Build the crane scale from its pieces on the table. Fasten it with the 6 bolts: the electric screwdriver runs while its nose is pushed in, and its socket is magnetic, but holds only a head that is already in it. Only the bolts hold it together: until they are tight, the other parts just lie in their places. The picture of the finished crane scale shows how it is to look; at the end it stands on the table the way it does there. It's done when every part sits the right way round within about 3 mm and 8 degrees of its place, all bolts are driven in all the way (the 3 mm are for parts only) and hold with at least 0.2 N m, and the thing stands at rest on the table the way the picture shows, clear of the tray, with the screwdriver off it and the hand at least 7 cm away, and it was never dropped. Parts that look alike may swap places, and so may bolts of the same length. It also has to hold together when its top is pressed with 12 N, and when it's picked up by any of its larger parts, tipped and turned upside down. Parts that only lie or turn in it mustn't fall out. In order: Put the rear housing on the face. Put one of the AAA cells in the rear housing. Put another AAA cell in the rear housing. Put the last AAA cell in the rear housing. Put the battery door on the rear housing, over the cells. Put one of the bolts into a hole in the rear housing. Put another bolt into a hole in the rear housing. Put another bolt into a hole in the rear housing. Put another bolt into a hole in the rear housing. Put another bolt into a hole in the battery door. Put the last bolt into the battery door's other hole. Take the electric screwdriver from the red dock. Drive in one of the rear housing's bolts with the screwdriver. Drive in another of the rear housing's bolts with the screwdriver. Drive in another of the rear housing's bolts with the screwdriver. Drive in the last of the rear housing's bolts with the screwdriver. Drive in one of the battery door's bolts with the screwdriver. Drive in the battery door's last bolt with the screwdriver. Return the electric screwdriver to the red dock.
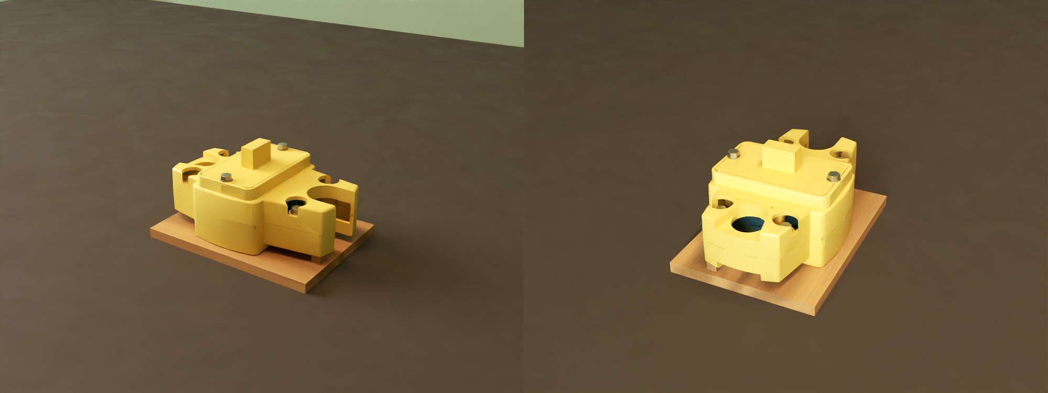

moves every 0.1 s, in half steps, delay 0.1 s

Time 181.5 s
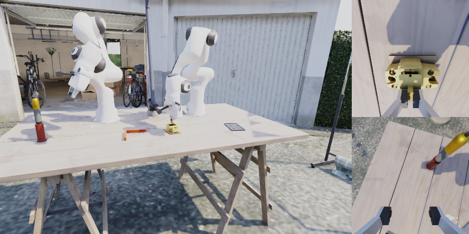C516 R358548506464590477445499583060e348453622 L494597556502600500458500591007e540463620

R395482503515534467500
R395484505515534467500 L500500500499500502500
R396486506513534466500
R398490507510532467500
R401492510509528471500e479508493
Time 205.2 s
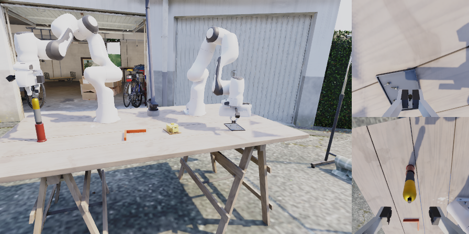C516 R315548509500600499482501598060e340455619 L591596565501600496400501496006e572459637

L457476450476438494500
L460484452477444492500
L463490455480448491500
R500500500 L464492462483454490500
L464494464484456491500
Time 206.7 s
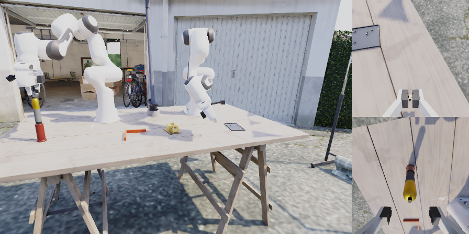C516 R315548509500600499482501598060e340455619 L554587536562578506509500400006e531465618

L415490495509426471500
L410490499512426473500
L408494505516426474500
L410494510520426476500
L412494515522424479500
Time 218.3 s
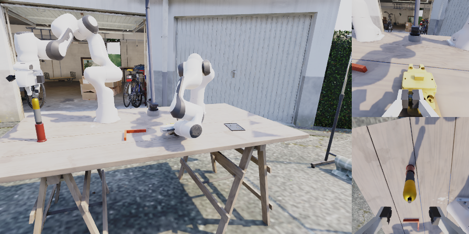C516 R315548509500600499482501598060e340455619 L493600547459521589590495543010e527516588

hold
hold
hold
hold
L501496498
L502480495
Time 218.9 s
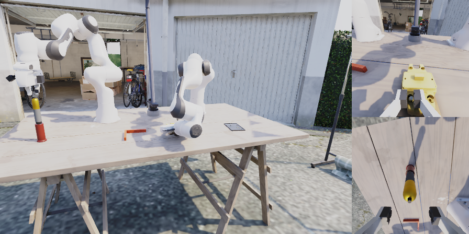C516 R315548509500600499482501598060e340455619 L493600547459521589590495543010e527515588

L510462493
L528446502493502497500
L551442514484504493505
L574454526472506490500e490386542
L592476539465508486500
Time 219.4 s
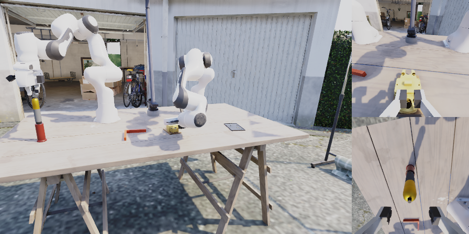C516 R315548509500600499482501598060e340455619 L503588549462532587591496541015e527498594

L601494550464510484497
L603502555462510483500
L602512557461510485500
L605512554459510484507
L604514551461510485500
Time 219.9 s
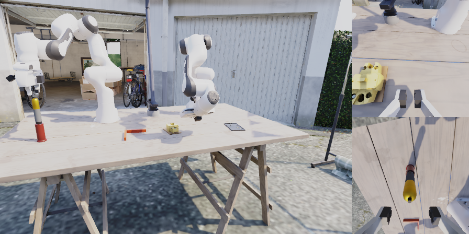C516 R315548509500600499482501598060e340455619 L529589563474563573593498536012e529473610

L602514550461508485500e519434570
L603514553459508484500
L603512553458508486500
L602512552460510486500
L600514551460508486500
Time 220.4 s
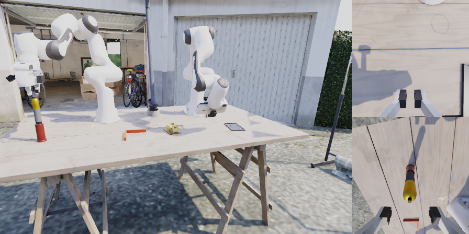C516 R315548509500600499482501598060e340455619 L556592576486587548595499530012e538458627

L602514552457508487500
L603514553459508488500
L601516554459508488500
L594518549459506488500
L580520541465504491500
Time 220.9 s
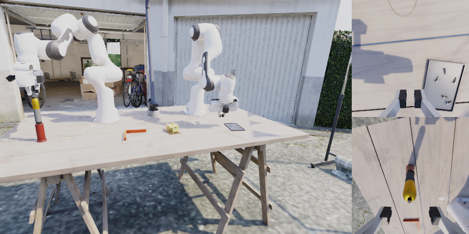C516 R315548509500600499482501598060e340455619 L582596589496599514597501523012e549452640

L567522532473504492500
L560526527477504492500
L553534524481502494500
L542542523487500494500
L526542516
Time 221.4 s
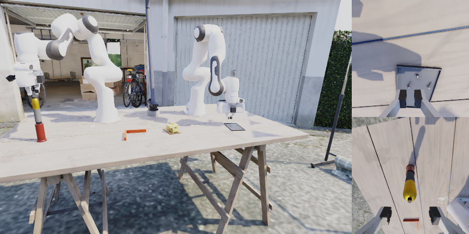C516 R315548509500600499482501598060e340455619 L596603596501600494598501520012e557456633

L510534507
L503520499500500500500
hold
hold
hold
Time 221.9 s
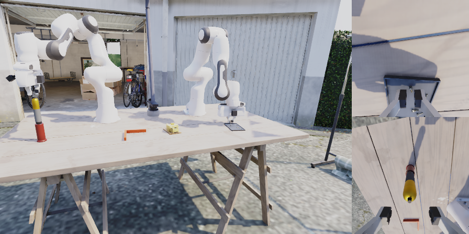C516 R315548509500600499482501598060e340455619 L598608597501600493598500521012e561460628

hold
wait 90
L500504500500504500500
L502512501500508500500
L501518503500510500500
L499516502
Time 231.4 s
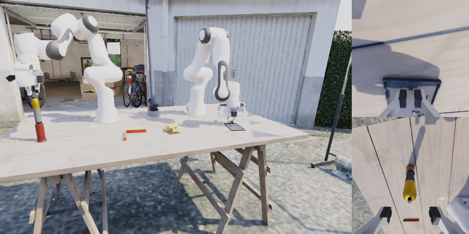C516 R315548509500600499482501598060e340455619 L598610597501600493599500516012e564461627

L500510500
L501506498
hold
L500502500
hold
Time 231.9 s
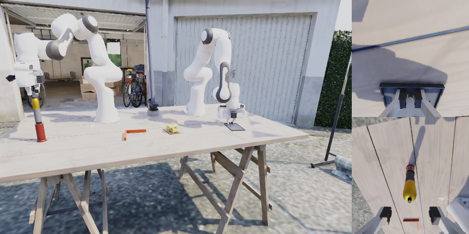C516 R315548509500600499482501598060e340455619 L598611597501600493599500515011e566462626

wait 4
L501500498
hold
L502500496
hold
L500502500
hold
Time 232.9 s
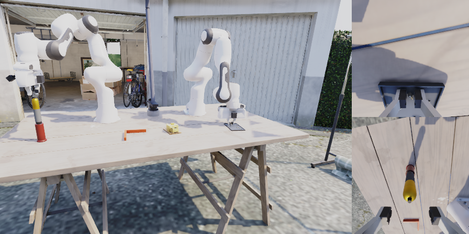C516 R315548509500600499482501598060e340455619 L598611597501600493599500515012e566463626

hold
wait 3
L499502502500500500488
hold
hold
hold
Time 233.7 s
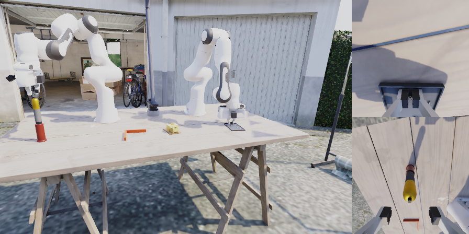C516 R315548509500600499482501598060e340455619 L598611597501600493599500515006e566463626

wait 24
L498500499
L498484499
L497464497502502501500
L488450492506506501500
L472450490513512501500
L460450486515516500500
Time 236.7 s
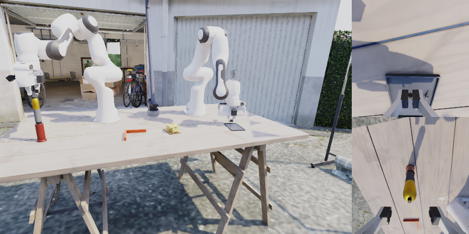C516 R315548509500600499482501598060e340455619 L596604596500600497599501512006e555456633

L447458487519522502500
L434468486523526502500
L428472485528528502500
L417474480533534500500
L403478476538540497500
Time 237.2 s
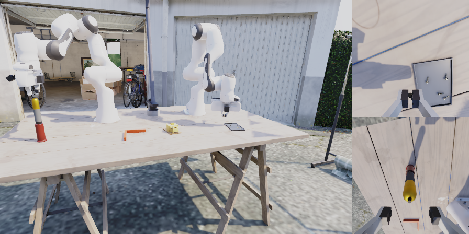C516 R315548509500600499482501598060e340455619 L580595592501599517600500491006e549451645

L393484470542542495500
L391488469543544493500
L392488467542544490500
L392488467541544488500e418528448
L390488466538544484500
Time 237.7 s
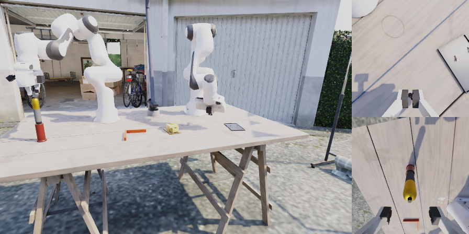C516 R315548509500600499482501598060e340455619 L553591585521586547589503455006e534455635

L391488469537544481500
L391490469535544481500
L389492470534546478500
L389492468532546477500
L391490464529546474500
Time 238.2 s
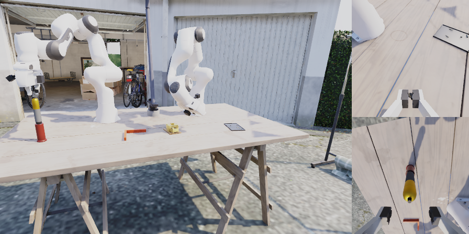C516 R315548509500600499482501598060e340455619 L525587577556562555565508424006e512466625

L393490461526546472500
L392492458524548471500e410578486
L393500461522548470500
L396512464518546469500
L415532470511538474500
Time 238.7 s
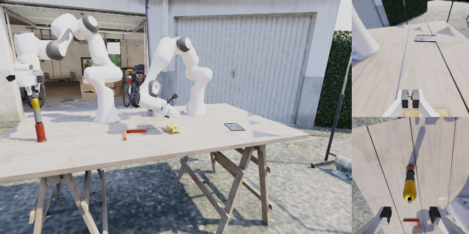C516 R315548509500600499482501598060e340455619 L498585567588534534532513406006e491486622

L439550479507526484500
L468552488504514491500
R500500500 L486546496
L496534498
L499524502
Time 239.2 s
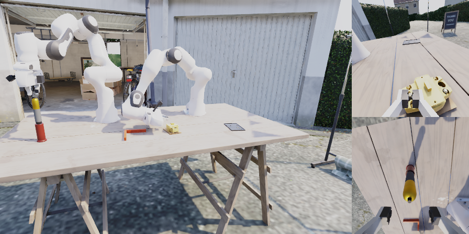C516 R315548509500600499482501598060e340455619 L486595563595522520517514402006e483500620

L499512502
L500506500502500501500
hold
hold
hold
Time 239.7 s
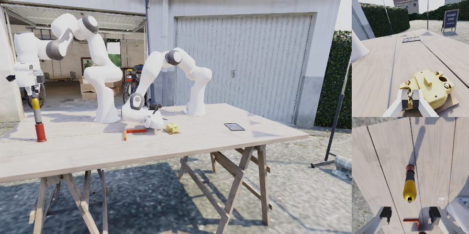C516 R315548509500600499482501598060e340455619 L486597563595522520517515403006e483501619

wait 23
L500502500
L500506500497500497500
L500510500495500496500
L502510501494500495500
L500508500495500496500
L500506500
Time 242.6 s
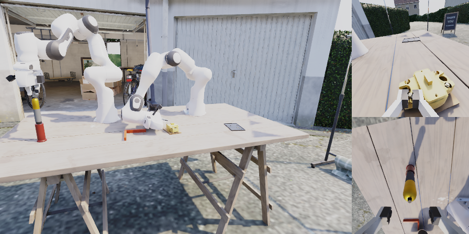C516 R315548509500600499482501598060e340455619 L486599563596520520518510402006e482504619

L498504499
L500504500
L499506502
hold
hold
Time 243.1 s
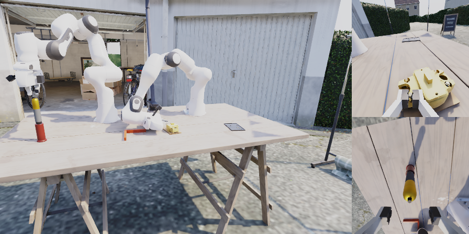C516 R315548509500600499482501598060e340455619 L486600563596521520518510402006e482504619

hold
hold
hold
hold
hold
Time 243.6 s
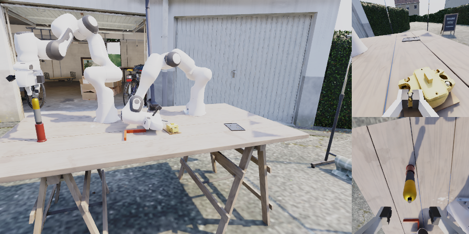C516 R315548509500600499482501598060e340455619 L486600563596521520518510402006e482504619

hold
hold
L502502501
hold
hold
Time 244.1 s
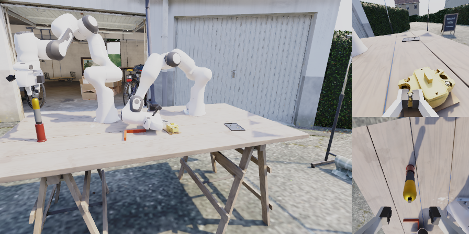C516 R315548509500600499482501598060e340455619 L486600563596521520518510402006e482504619

hold
hold
hold
hold
hold
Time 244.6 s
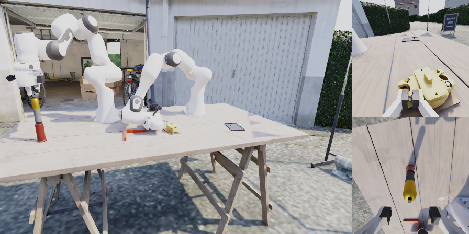C516 R315548509500600499482501598060e340455619 L486600563596521520518510402006e482504619

hold
hold
hold
hold
hold
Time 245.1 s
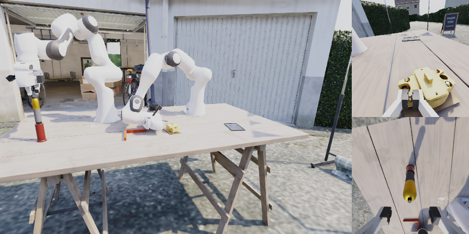C516 R315548509500600499482501598060e340455619 L486600563596521520518510402006e482504619

hold
hold
hold
hold
hold
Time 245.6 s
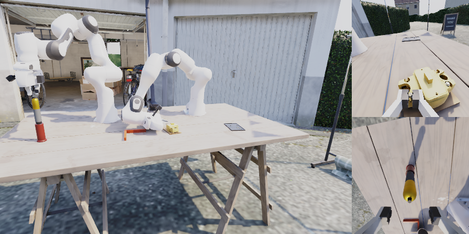C516 R315548509500600499482501598060e340455619 L486600563596520520518510402006e482504619

hold
hold
hold
hold
hold
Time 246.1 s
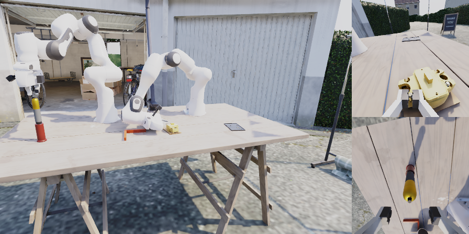C516 R315548509500600499482501598060e340455619 L486600563596521520518510402006e482504619

hold
hold
hold
hold
hold
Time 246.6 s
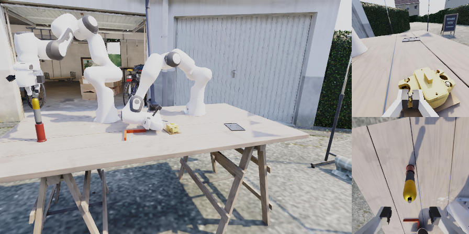C516 R315548509500600499482501598060e340455619 L486600563596521520518510402006e482504619

hold
hold
hold
hold
hold
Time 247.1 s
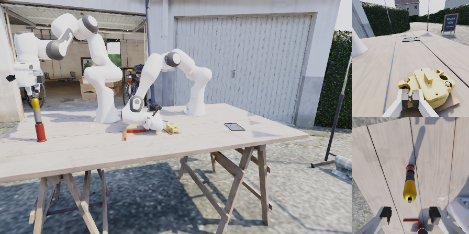C516 R315548509500600499482501598060e340455619 L486600563596521520518510402006e482504619

hold
hold
hold
hold
hold
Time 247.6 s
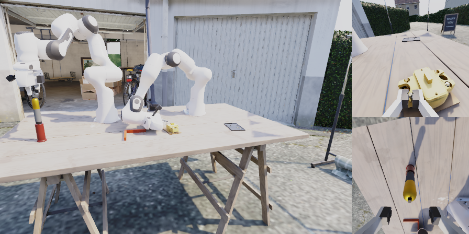C516 R315548509500600499482501598060e340455619 L486600563596521520518510402006e482504619

hold
hold
hold
hold
hold
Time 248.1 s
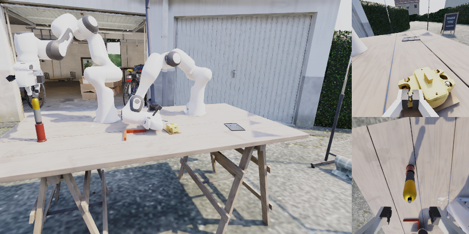C516 R315548509500600499482501598060e340455619 L486600563596521520518510402006e482504619

hold
hold
hold
hold
hold
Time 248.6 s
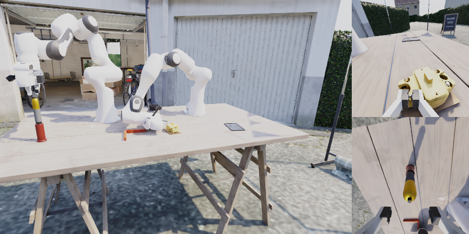C516 R315548509500600499482501598060e340455619 L486600563596521520518510402006e482504619

hold
hold
hold
hold
hold
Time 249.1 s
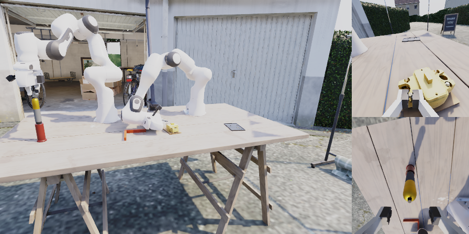C516 R315548509500600499482501598060e340455619 L486600563596521520518510402006e482504619

hold
hold
hold
hold
hold
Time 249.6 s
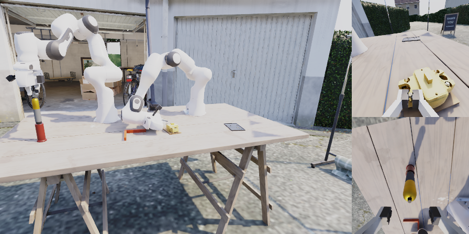C516 R315548509500600499482501598060e340455619 L486600563596521520518510402006e482504619

hold
hold
hold
hold
hold
